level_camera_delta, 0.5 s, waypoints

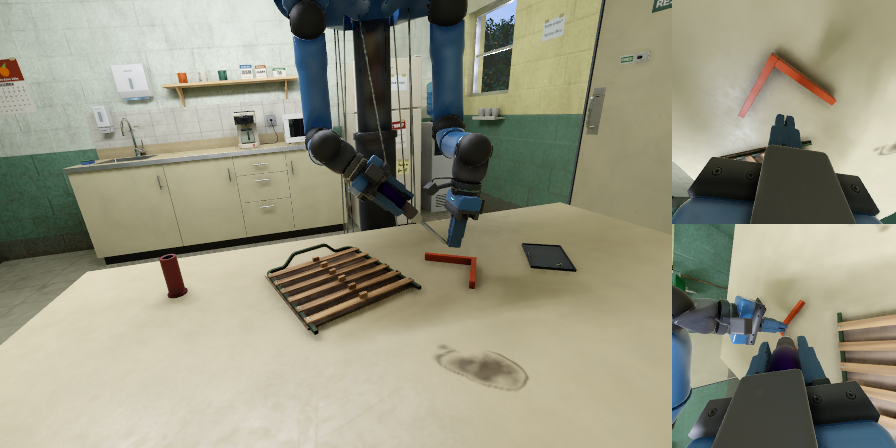R 139 216 725, 76 63 -17, -62 61 -49, 39. L 268 328 731, -15 99 -1, -1 -1 -100, 2. Base. Camera 412, -3 33 94, 100 8 0

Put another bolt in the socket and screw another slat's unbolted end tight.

R500499500500500500491 L499497501500500500498 B500500500
